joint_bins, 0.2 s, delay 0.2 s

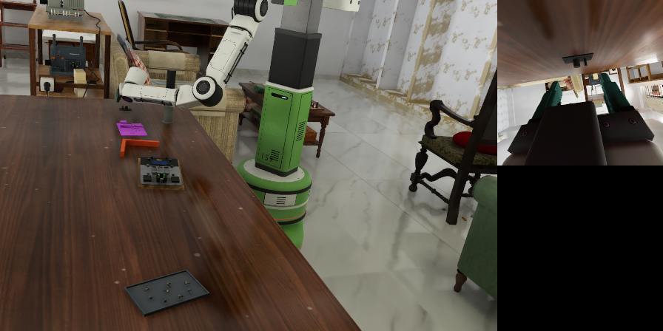R joints -6 29 85 81 -77 -53 -114, 476 -494 56, -44 -67 -60, 84 -54 0, 70. Torso joints 487. Base. Camera 1956 1092 629, -79 -49 -36, -56 82 13

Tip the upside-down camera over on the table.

135 125 121 115 112 125 151 190 128 128 128 128
